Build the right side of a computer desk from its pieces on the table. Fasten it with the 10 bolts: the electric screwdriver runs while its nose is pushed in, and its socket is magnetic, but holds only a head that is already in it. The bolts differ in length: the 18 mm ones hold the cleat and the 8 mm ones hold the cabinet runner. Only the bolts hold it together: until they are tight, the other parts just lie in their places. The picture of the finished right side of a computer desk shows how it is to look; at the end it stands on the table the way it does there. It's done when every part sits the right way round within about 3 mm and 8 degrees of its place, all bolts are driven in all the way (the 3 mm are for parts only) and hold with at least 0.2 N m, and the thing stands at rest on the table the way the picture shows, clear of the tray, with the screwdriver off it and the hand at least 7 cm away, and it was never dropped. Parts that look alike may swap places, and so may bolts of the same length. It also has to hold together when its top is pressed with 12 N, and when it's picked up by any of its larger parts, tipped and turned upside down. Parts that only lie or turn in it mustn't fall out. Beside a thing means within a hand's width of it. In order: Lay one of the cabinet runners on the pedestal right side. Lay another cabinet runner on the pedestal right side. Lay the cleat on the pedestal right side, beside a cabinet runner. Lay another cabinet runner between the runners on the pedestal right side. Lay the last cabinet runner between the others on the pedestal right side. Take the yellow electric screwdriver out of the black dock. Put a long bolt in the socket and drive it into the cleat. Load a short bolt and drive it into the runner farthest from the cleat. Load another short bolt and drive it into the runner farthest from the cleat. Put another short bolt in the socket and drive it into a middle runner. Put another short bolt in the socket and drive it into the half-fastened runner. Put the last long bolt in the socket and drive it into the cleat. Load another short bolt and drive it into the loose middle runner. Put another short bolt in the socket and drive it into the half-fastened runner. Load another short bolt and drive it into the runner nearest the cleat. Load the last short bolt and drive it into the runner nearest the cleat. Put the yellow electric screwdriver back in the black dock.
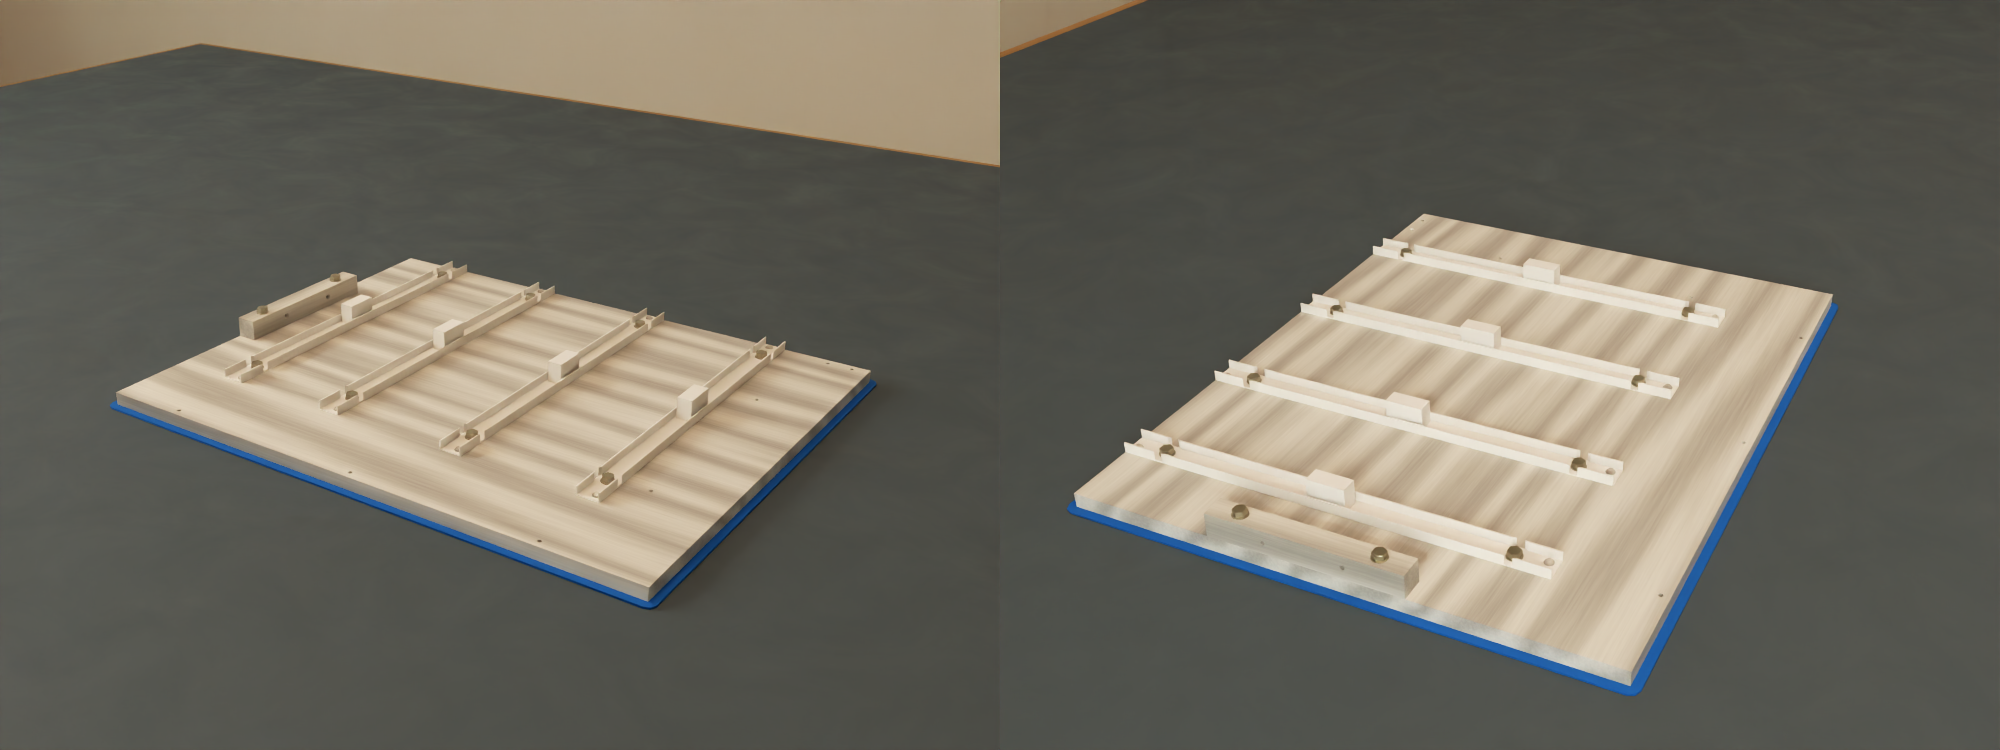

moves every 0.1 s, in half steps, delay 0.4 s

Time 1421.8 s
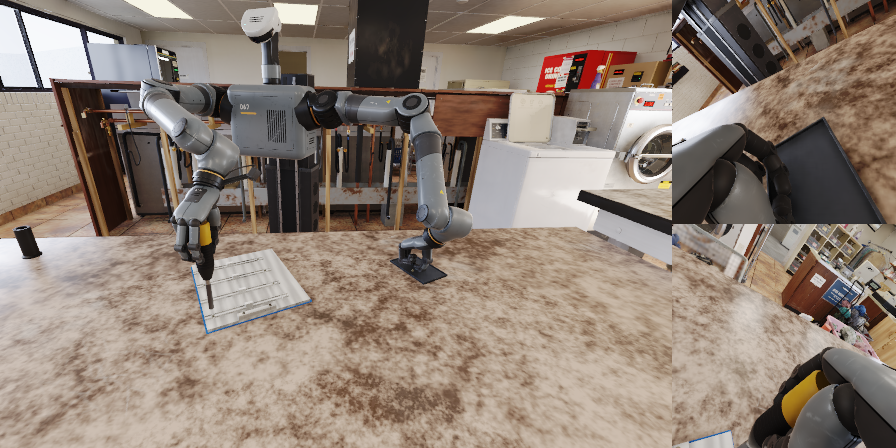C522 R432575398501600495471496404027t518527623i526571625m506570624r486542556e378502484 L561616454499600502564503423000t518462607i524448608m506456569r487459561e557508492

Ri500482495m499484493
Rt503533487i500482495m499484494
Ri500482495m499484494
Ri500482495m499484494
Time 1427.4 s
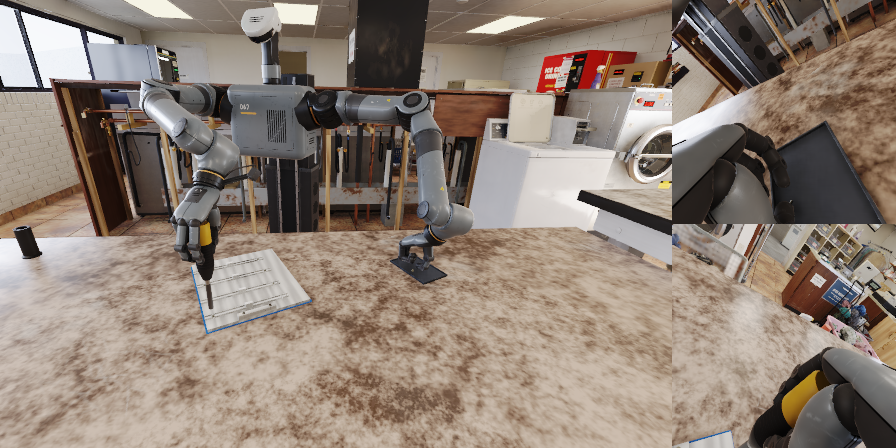C522 R432575398501600495471496404027t517527623i526571625m506570624r486542556e378502484 L561614454499600502564503423005t517468608i525439609m506456575r487460567e557507493

Ri500482495m499483493
Ri500482495m499483493
Ri500482495m499483493
Ri500482495m499483493
Ri500482495m499483493
Ri500482495m499483493
Ri500482495m499483493
Ri500482495m499483493
Ri500482495m499483493
Ri500482495m499483493
Ri500482495m499483493 Lt500498500i500501500
Ri500482495m499483493 L495498496t500497499i500502499
Ri500482495m499483493 L489496490t501494498i500504498m500500498r500500498
Ri500482495m499483493 L486494489t501493497i500505497m500500497r500500497
Ri500482495m499483493 L486496489i500505498m500500497r500500497
Ri500482495m499483493 L490498493t499504501i500498502m500500502r500500502
Ri500482495m499483493
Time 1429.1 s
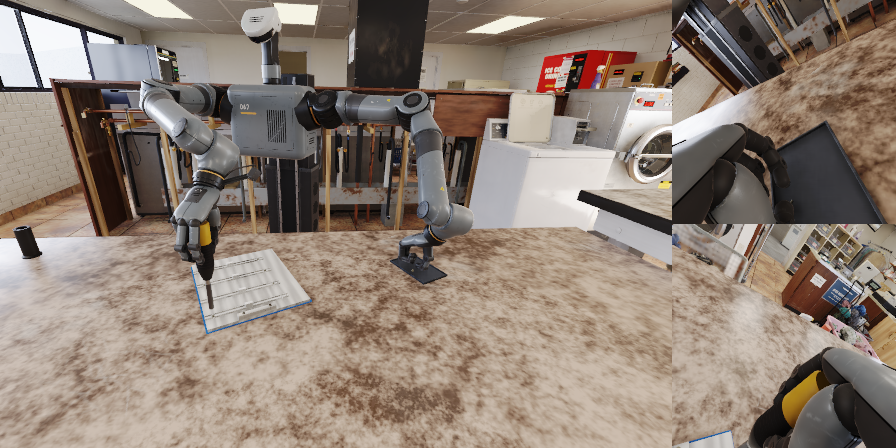C522 R432575398501600495471496404027t517527623i526571625m506570624r486542556e378502484 L560613454499600502564503423002t518466607i525440609m506456575r487460566e557507493

Ri500482495m499483493 Lt499505502
Ri500482495m499483493
Rt505533487i500482495m499483493
Ri500482495m499483493
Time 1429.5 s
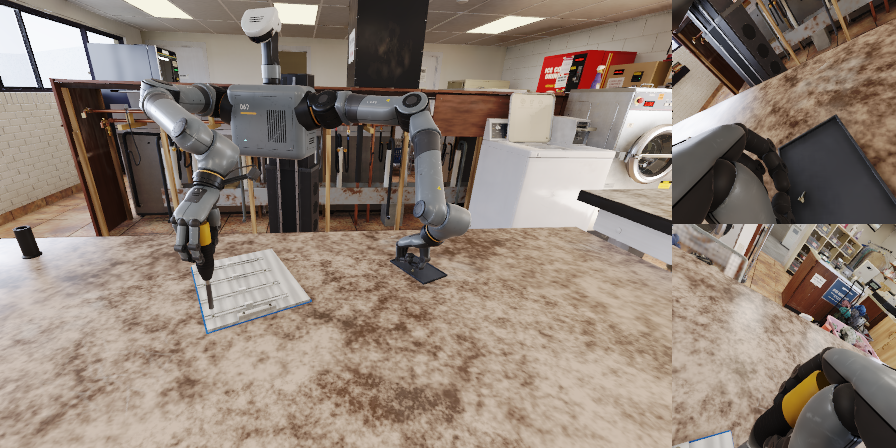C522 R432575398501600495471496404027t517527623i526571625m506570624r486542556e378502484 L558613451499600503564503423000t518462606i525444607m506456573r487460564e557507492

Ri500482495m499483493
Rt504533487i500482495m499484493
Ri500482495m499484493
Ri500482495m499484493
